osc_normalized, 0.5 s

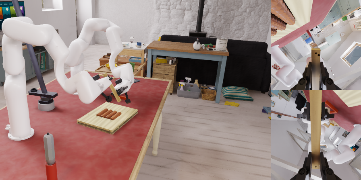R 418 -29 252, 0 100 0, -86 0 -50, 19. L 470 16 162, 0 -100 0, 86 0 50, 19. Camera 899 -1329 713, -22 91 -35, 97 25 4

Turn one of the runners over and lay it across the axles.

[0.000, 0.000, 0.000, 0.000, 0.000, 0.000, 0.78, 0.000, 0.000, 0.000, 0.000, 0.000, 0.000, 0.19]
